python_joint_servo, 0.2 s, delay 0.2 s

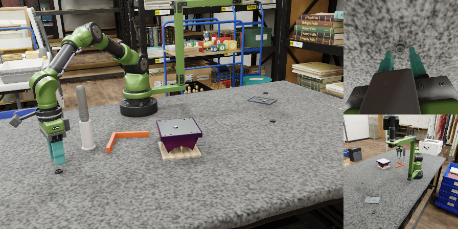R joints 48 56 19 59 -39 79 -157, 442 -347 50, 0 1 -100, 97 26 0, 36. Camera 1345 -289 467, -89 29 -34, 33 94 -4
arm.servo_j([0.833, 0.984, 0.336, 1.037, -0.689, 1.381, -2.749])
arm.gripper.move(0.036)

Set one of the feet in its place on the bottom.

arm.servo_j([0.835, 0.993, 0.334, 1.023, -0.691, 1.383, -2.755])
